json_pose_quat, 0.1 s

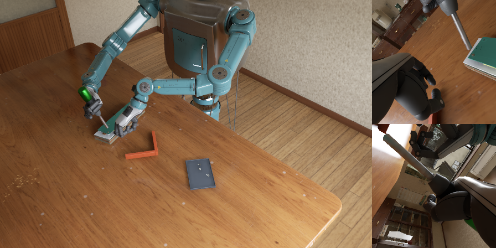R 741 -62 176, 96 20 -18, -14 94 31, 0, tips 35 64 103, 20 38 67, 5 38 67. L 641 64 76, 0 0 -100, -98 18 0, 3, tips 17 -34 106, 18 -60 108, 7 -43 74. Base. Camera 1345 928 1044, -60 -48 -64, -62 79 -1
{"right": {"position": [0.741, -0.062, 0.176], "rotation": [0.619, 0.043, 0.766, 0.167], "gripper": 0.000, "thumb": [0.035, 0.064, 0.103], "index": [0.020, 0.038, 0.067], "middle": [0.005, 0.038, 0.067]}, "left": {"position": [0.641, 0.064, 0.076], "rotation": [0.002, -0.642, 0.767, 0.001], "gripper": 0.003, "thumb": [0.017, -0.034, 0.106], "index": [0.018, -0.060, 0.108], "middle": [0.007, -0.043, 0.074]}, "base": [0.000, 0.000, 0.000]}

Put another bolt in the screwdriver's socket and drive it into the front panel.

{"right": {"position": [0.735, -0.061, 0.187], "rotation": [0.608, 0.054, 0.770, 0.187], "thumb": [0.034, 0.065, 0.102], "index": [0.021, 0.047, 0.057], "middle": [0.006, 0.045, 0.059]}, "left": {"position": [0.637, 0.077, 0.073], "rotation": [0.002, -0.671, 0.741, -0.001], "gripper": 0.002, "thumb": [0.017, -0.035, 0.107], "middle": [0.007, -0.044, 0.075]}}
